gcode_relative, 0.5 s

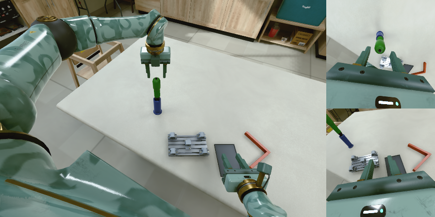R 398 -64 168, 76 44 -47, 50 -86 0, 39. L 549 331 263, 2 1 -100, 50 -86 0, 56. Base. Camera 99 38 718, 53 31 -79, 50 -87 0

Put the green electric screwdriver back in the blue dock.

T2 G91 G1 X-0.2 Y-0.6 Z23.5
